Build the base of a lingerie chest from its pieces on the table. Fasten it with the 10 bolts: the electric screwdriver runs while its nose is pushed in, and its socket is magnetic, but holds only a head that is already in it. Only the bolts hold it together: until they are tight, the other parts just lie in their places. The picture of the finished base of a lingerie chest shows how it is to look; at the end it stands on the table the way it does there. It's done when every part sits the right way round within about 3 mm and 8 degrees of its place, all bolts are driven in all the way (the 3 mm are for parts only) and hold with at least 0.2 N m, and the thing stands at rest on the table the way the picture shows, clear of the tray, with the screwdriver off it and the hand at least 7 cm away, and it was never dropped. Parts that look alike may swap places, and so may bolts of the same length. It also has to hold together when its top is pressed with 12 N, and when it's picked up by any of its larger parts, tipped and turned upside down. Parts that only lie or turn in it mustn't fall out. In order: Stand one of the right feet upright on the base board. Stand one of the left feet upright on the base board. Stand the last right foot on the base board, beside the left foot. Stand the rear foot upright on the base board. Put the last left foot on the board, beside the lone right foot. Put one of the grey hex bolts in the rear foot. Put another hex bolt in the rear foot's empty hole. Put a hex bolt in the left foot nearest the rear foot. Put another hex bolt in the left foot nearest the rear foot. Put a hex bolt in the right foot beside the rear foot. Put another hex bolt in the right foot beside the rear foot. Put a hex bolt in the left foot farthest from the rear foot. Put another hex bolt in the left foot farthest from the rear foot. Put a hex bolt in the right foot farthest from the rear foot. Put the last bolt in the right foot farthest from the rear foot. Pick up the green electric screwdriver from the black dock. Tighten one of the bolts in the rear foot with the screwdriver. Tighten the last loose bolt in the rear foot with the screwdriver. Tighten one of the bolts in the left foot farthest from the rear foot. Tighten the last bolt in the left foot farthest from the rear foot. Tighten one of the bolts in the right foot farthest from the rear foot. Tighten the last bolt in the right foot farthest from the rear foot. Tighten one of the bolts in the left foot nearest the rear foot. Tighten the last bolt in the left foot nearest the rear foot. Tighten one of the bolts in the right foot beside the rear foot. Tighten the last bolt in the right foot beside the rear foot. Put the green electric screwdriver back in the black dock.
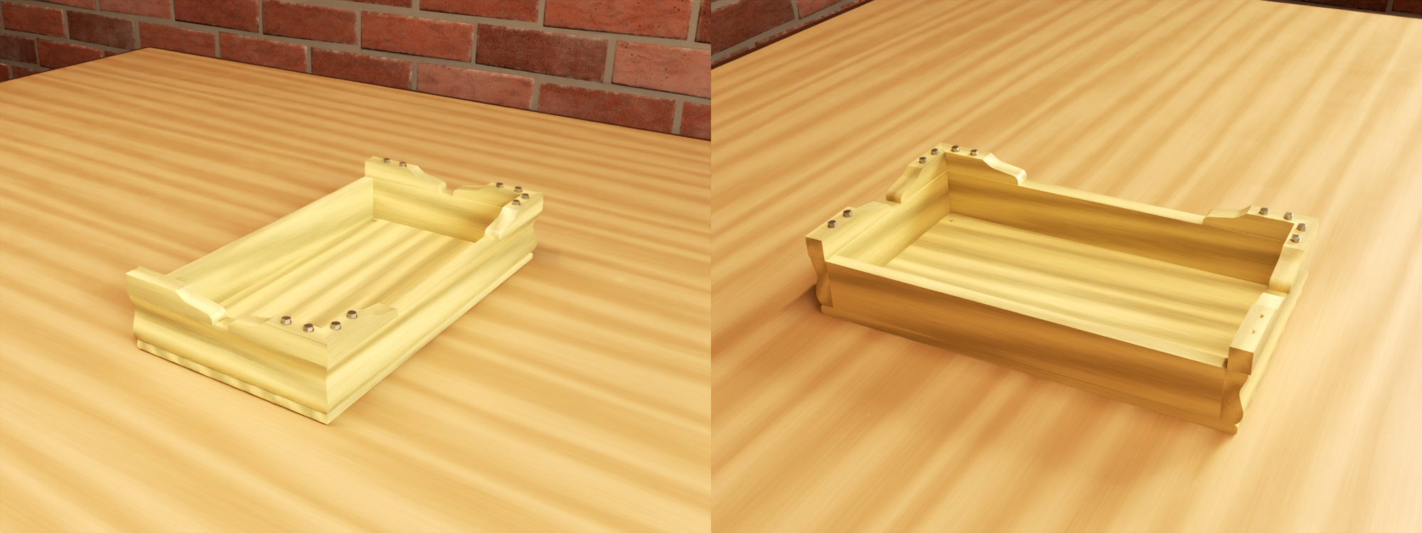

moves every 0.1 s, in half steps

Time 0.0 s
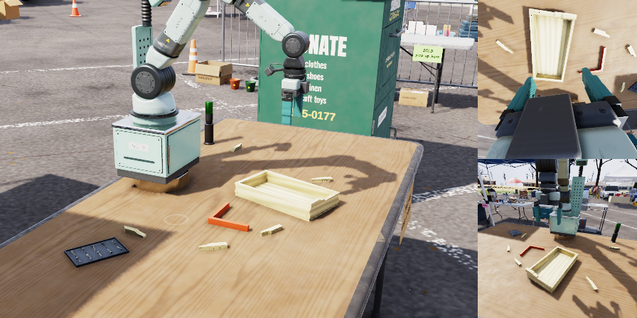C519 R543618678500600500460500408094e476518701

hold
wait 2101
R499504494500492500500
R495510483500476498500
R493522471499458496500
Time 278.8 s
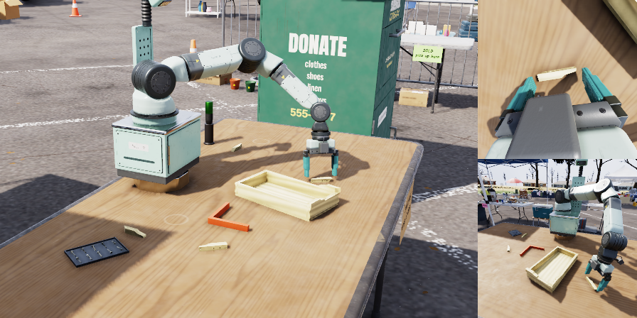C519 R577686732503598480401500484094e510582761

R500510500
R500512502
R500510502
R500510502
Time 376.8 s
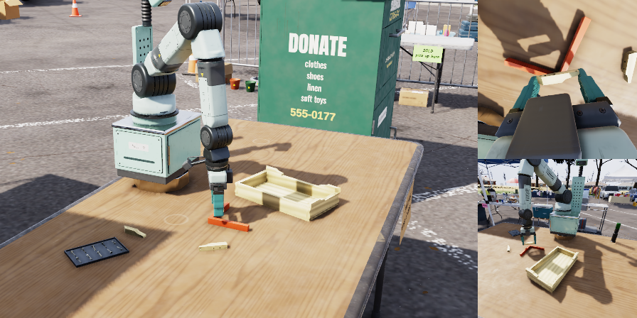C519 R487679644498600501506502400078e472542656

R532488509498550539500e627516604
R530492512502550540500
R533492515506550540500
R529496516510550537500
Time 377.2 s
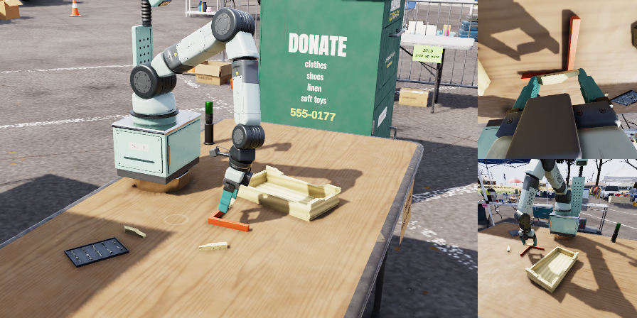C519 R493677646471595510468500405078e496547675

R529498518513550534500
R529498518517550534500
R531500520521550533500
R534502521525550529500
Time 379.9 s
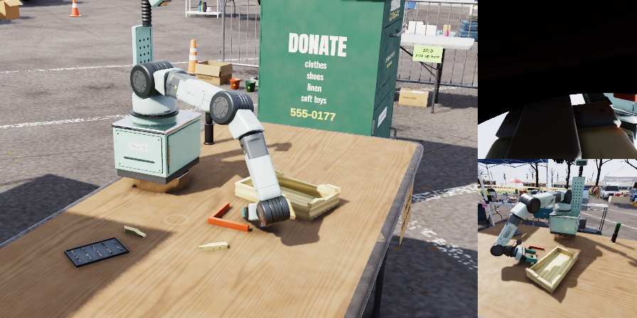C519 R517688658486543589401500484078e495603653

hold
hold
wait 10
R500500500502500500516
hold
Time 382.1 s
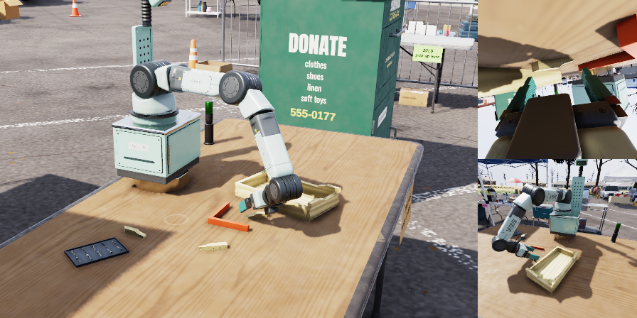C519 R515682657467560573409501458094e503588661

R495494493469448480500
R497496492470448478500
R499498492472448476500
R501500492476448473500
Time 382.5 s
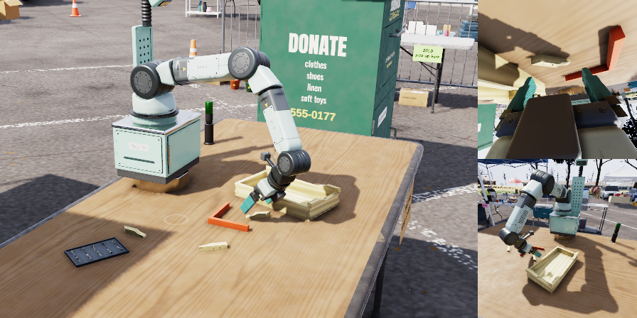C519 R514682656456580542432501427094e508573674

R501500492477448471500
R503502493481450469500
R505504495485450468500
R507504495489450465500
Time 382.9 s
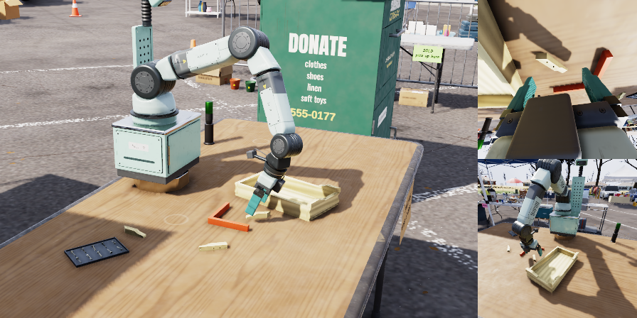C519 R515682654466593513465501406094e507560683

R510506497491450465500
R510506498494450462500
R508508501497452466500
R506510501499460470500
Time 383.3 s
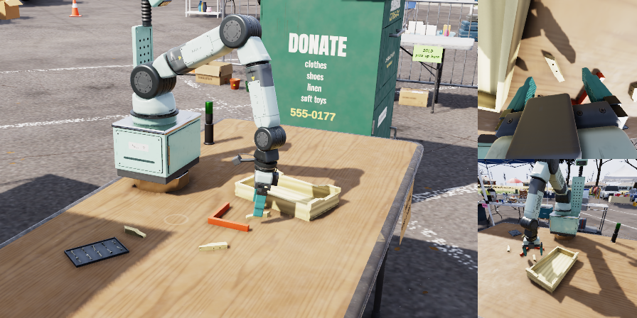C519 R517684654489599500502501400094e500551678

R506510501503470477500
R504506499502484488500
hold
hold
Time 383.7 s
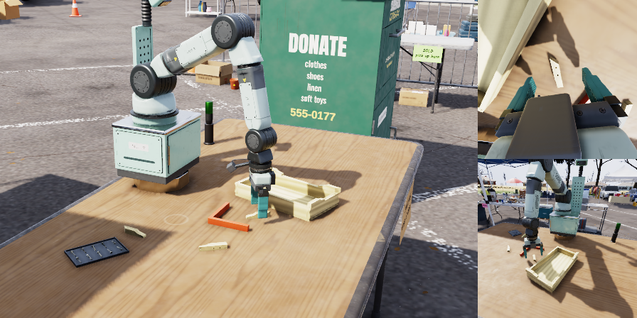C519 R518685654500600500516500401094e496550672

hold
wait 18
R500500500500500500460
R500504500500500500460
R500510500500500500460
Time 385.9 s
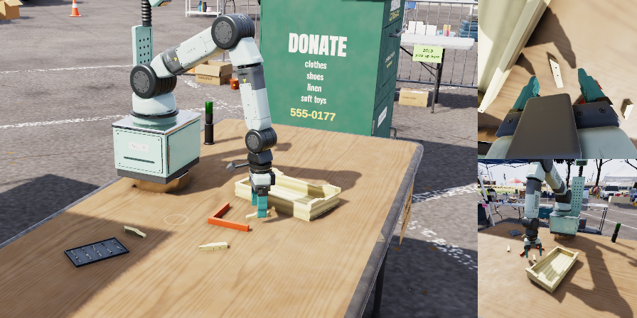C519 R518686654500600501516501401072e496550672

R500514500500500500460
R500514500500500500463
R500512500
R502510500
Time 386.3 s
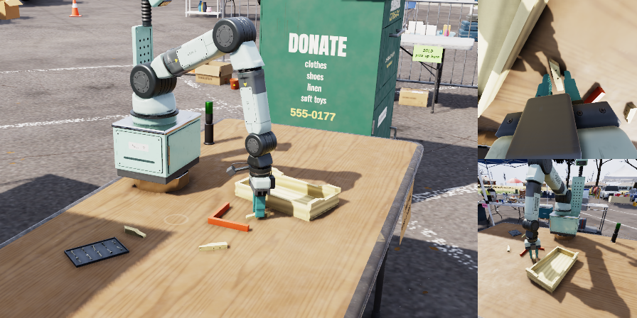C519 R518689654500600501516501401028e497553671

R502512500500498500500
R502512500
R500510500
R500510502
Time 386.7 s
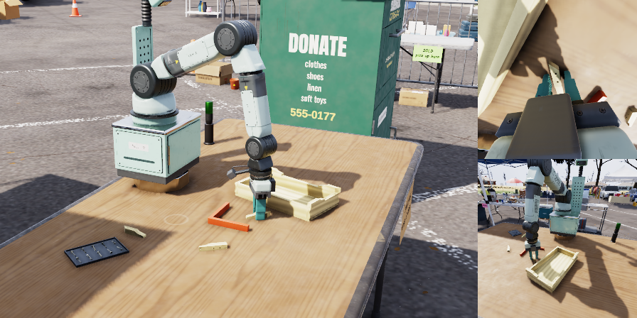C519 R518691654500600501517501401028e497555670

R500510502
R500500500
hold
hold
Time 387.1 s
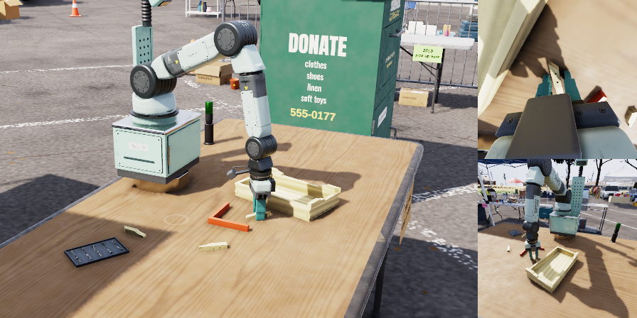C519 R518691654500600500517500401028e498555670

hold
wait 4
R500500500500500500472
hold
hold
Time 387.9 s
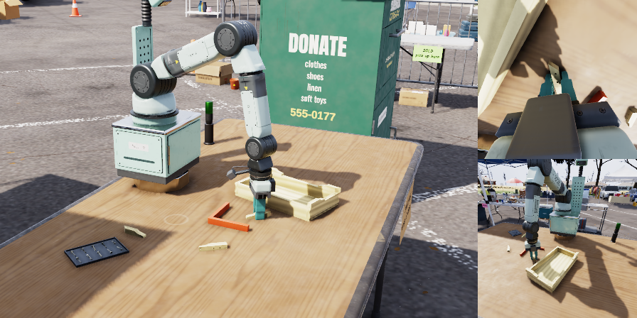C519 R518691654500600501517501401013e498555670

hold
hold
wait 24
R501492504
R499468508500498500500
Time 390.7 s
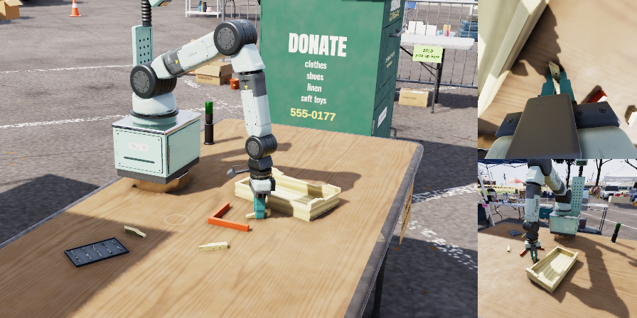C519 R518689655500600501517501401014e497554670

R501446518500494500500
R502432540500488500500
R501430562500482500500
R502440581500478502500
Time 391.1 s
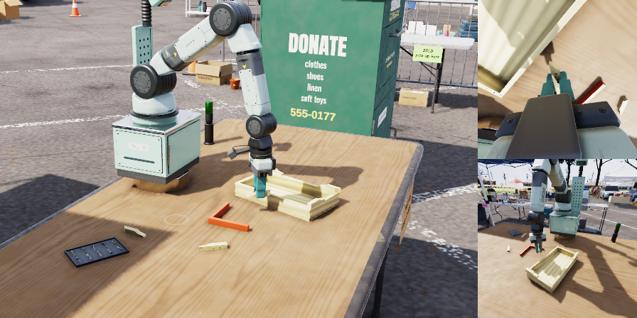C519 R518677663500600500525500403014e494542679

R503456589500474502500
R507464596500472500500
R506472594500472500500
R507482596500470500500
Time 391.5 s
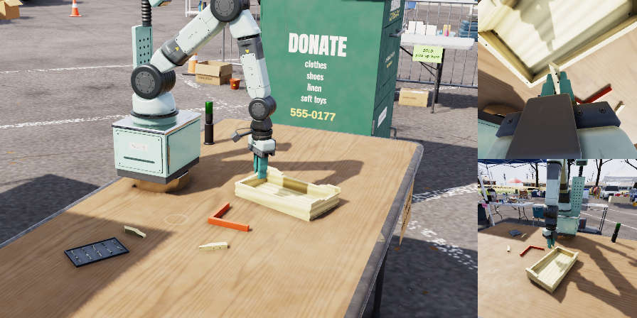C519 R520668685500600500547500412014e493533694

R505492596502472500500
R506496602502470500500
R507500598500470500500
R505508600500470502500
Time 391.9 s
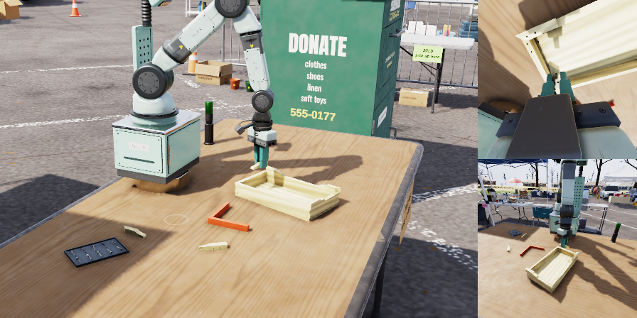C519 R521667707500600500566500424013e495531708

R502518593500474502500
R503530574500480500500
R503534548502486498500
R502520524
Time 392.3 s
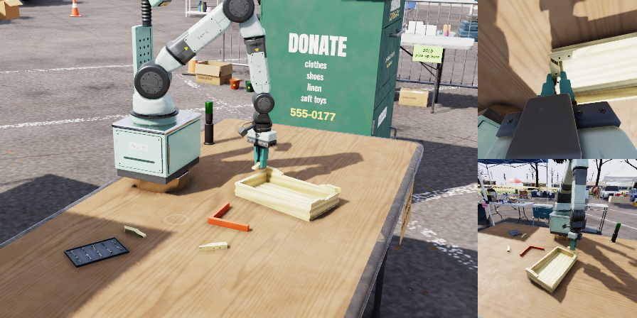C519 R522674721500600500575500434013e500536719

hold
hold
hold
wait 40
R500504500498500500500
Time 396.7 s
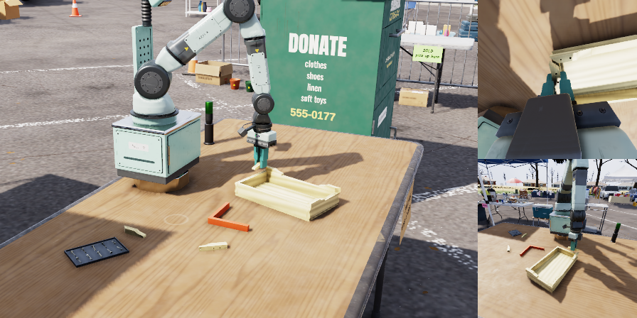C519 R522673721500600501575500434014e500536719

R498510500
R498514500
R500516500
R502514500
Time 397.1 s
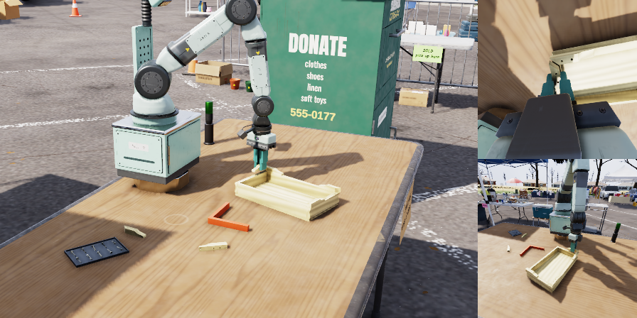C519 R522676721500600500575500434014e502538720

R502512502
R500510502
R500508502
R500506500
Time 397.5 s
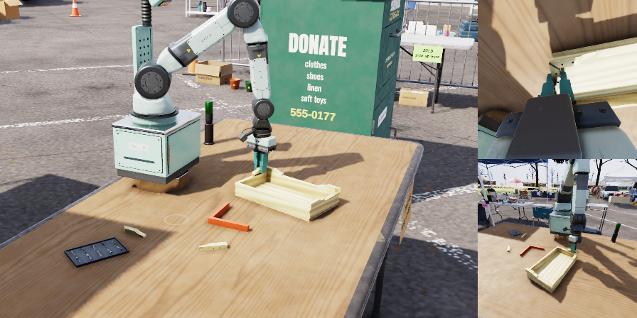C519 R522678721500600500575500434014e503540721

R500504500
R500502500
R500504500
hold
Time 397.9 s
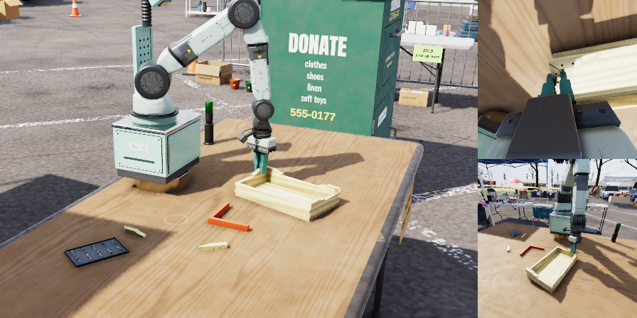C519 R522679721500600500575500434014e504541721

R500504500
R498506500
R498504500
hold
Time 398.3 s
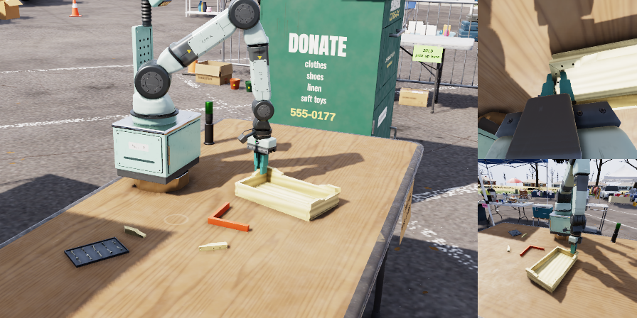C519 R522680721500600500575500434014e504541721

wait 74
R498504500500500502514
R498504500500500502510
hold
hold
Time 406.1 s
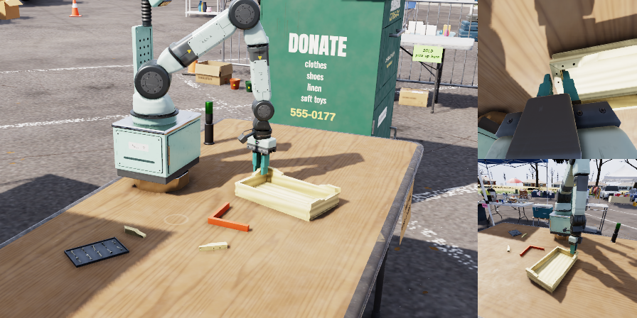C519 R522680722499600500575500434023e504542721

R500498500
R500488500
R500478498
R500470500
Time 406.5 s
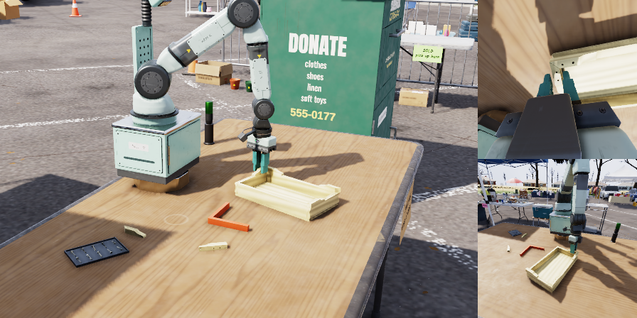C519 R522678721499600500575500434024e503540720

R500470490500506498500
R499478466502520498500
R495488438502534498500
R493494414504546497500
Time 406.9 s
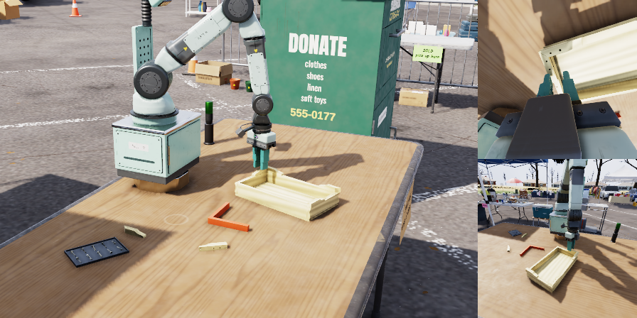C519 R521673714501600500565500424024e499535715

R491498400503554495540
R489500401503554495540
R485502399501554496540
R481504400501552496540
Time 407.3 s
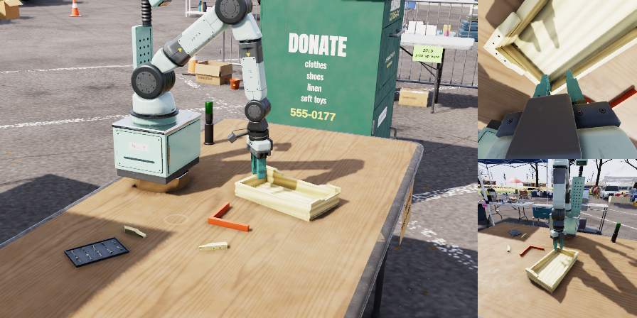C519 R519673693505600502530500405041e496535696

R478504398501552496540
R478504398499552496538
R478506398499552494500
R479508400499550494500
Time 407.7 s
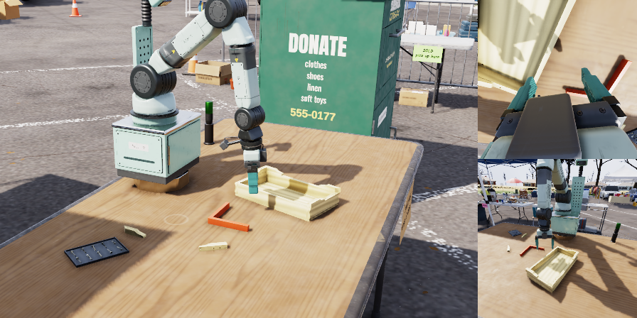C519 R514674671509600500491500400094e489536680

R475510401499552496500
R469510406497550496500
R465508402497552494500
R461506403497552494500
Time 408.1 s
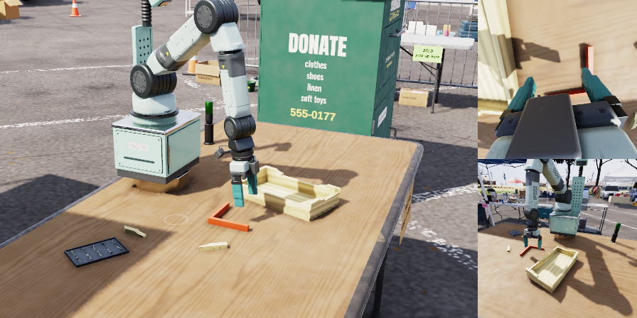C519 R507676649511599495453500412094e482539667

R459508405497550496500
R459510403495550497500
R457510403495550497500
R454512408495548497500
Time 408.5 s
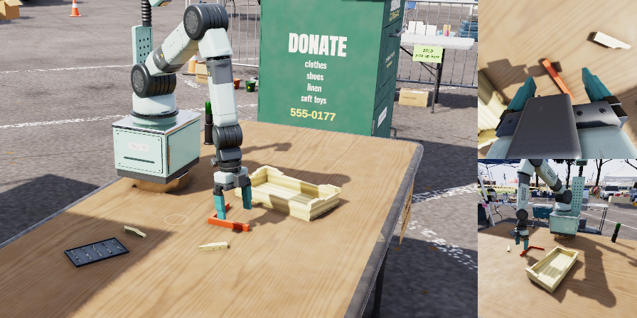C519 R499677631511599489427500432094e476543658

R449512405495550497500
R452514410496548499500
R453516418496546499500
R460520435496538499500
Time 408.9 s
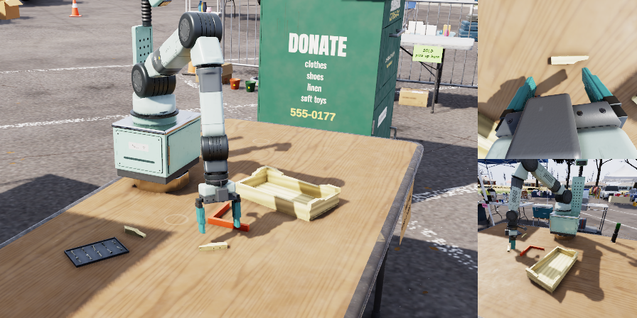C519 R487681609507598482406500467094e472549651

R471516458498524498500
R487508484498510500500
hold
R502500500
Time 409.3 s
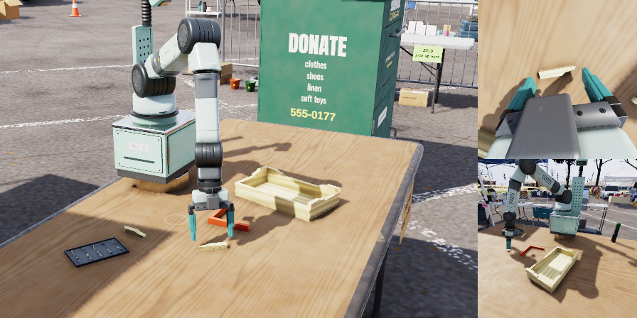C519 R483683604505598480402500478094e472551649

hold
R500500500
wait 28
R500502500
R500506500
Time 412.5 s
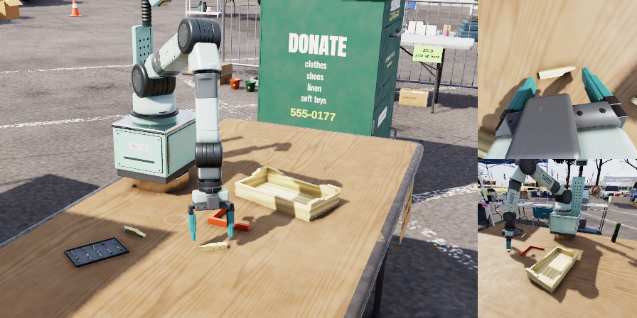C519 R483683604505598480403500478094e472552649

R500510500
R500512500
R500512500
R500512500
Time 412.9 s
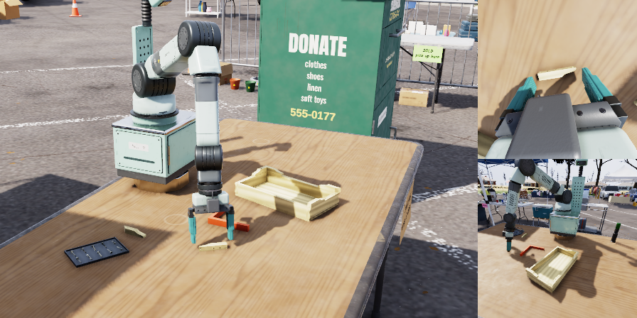C519 R483686604505598480403500478094e472553647

R500512500
R500512500
R500512502
R500510502
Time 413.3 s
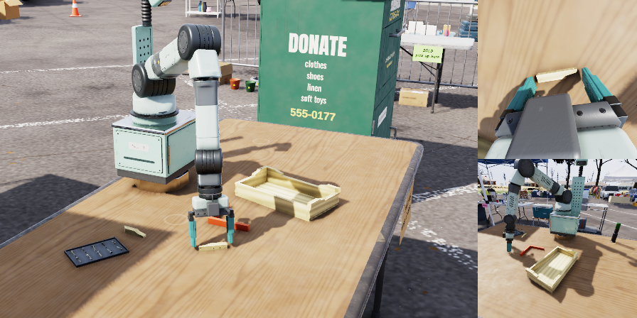C519 R483688604505598480403500478094e472556646

R498508500
R498506500
R500506500
hold
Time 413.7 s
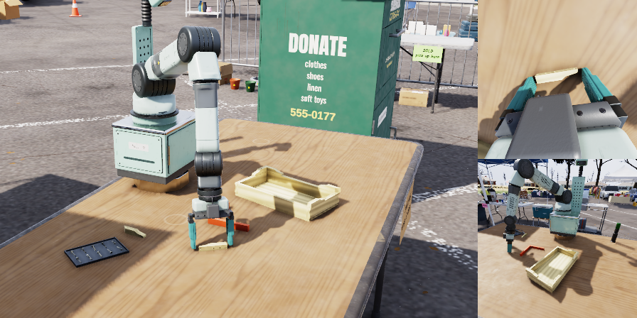C519 R483690604505598480403500478094e472557646

hold
R500500500500500500460
R500500500500500500460
R500500500500500500460
R500500500500500500460
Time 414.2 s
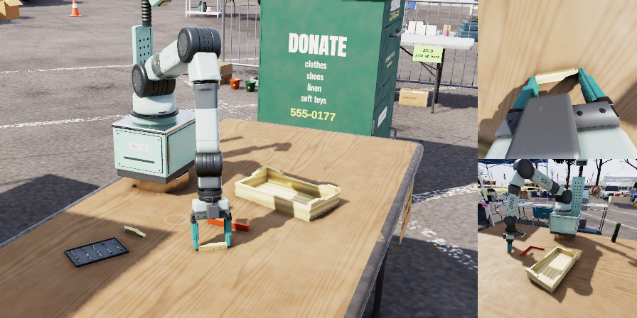C519 R483690604505598480403500478079e472557645

R500500500500500500490
R500500500500500500490
R500500500500500500490
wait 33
R505482507506500501500e515488516
R511458517512500502500
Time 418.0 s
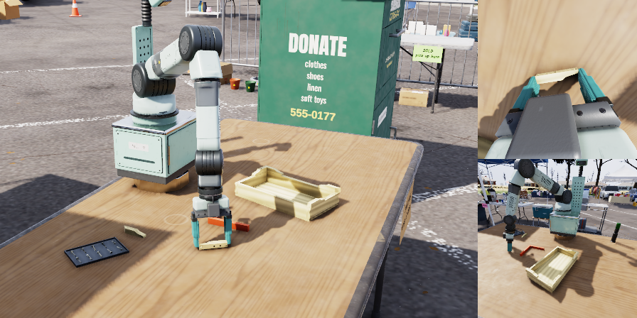C519 R483689605504598482403500478079e473556647

R527448542529502506500
R541450571546502511500
R553458585557502514500
R553472585561504515500
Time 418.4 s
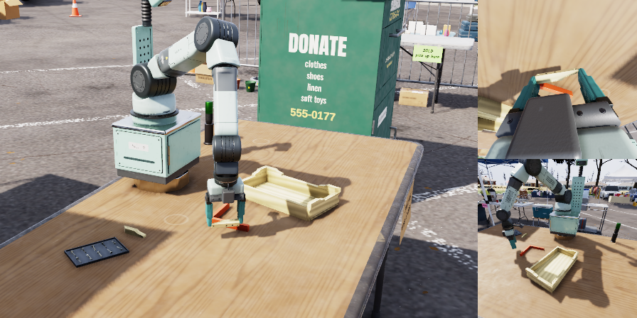C519 R493677620497599517402501480079e484553656

R554484589565504514500
R554492589565502514500
R556498589565502514500
R558504586565504512500
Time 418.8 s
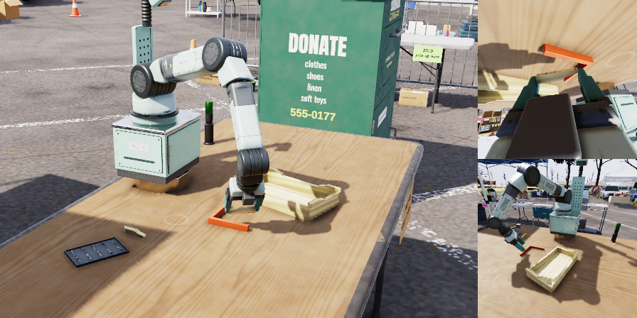C519 R505675638489579560402500482079e490566654

R558516588565504512500
R555526585562504511500
R542536566550504509500
R529542544535502505500
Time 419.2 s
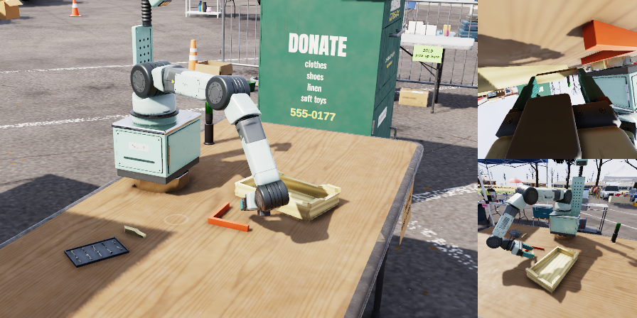C519 R516681654485549586401500483079e492591650

R515534522518502501500
R506526511508502501500
R503514504
R500506502
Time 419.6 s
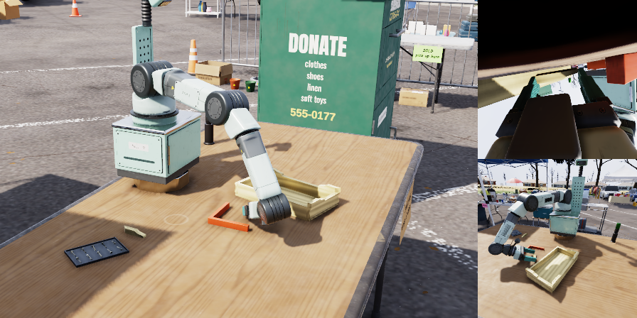C519 R517686656486543589401500484079e492602649

hold
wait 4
R500502500
R500504500
R500506500
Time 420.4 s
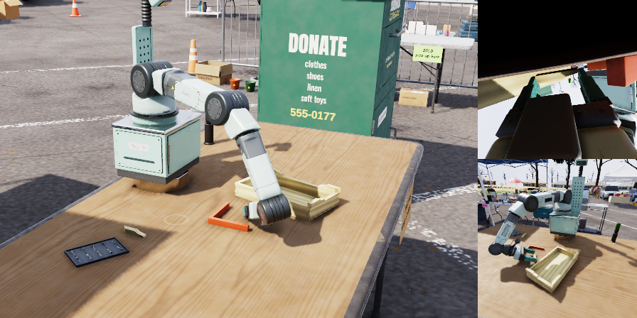C519 R517686656486543589401500484079e492602649

R500508498
R500508498
R500506500
R500500500
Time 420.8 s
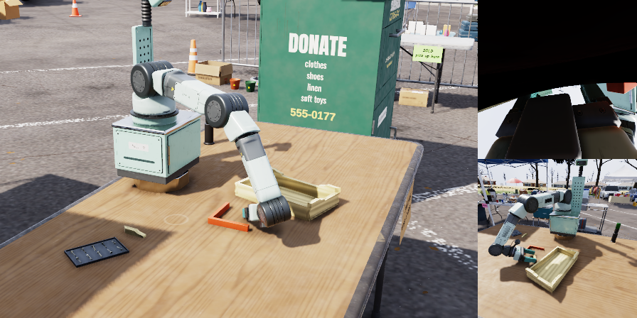C519 R517687656486543589401500484079e492604649

hold
hold
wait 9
R500500500500500500515
hold
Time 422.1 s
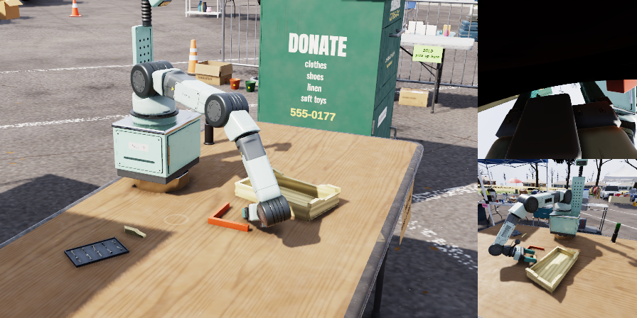C519 R517687656486543589401500484079e492603649

hold
hold
hold
R498488500496492499500
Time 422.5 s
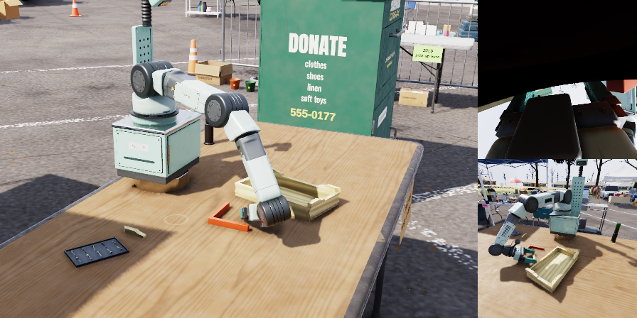C519 R517687656486543589401500484094e492603649

R496472501488482498500
R494468499479470493500
R491478497472458490500
R491486495468450487500
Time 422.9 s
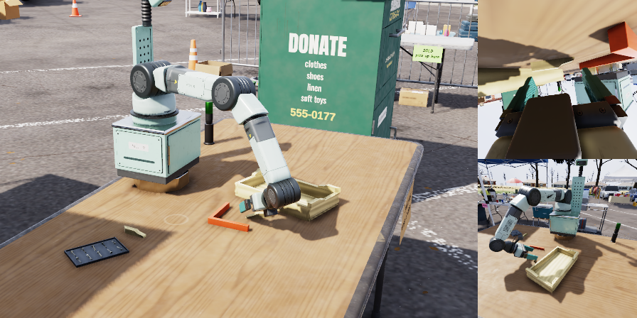C519 R516682655470557577407501464094e498590655

R493492495467448483500
R497496494469448480500
R497500494472450478500
R499500496474448474500
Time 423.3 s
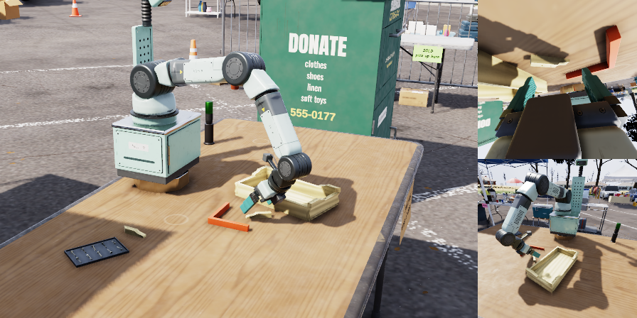C519 R515681654456577547428501431094e504575667

R499500494475448471500
R503502495479448469500
R503504495483450468500
R506504497485450466500
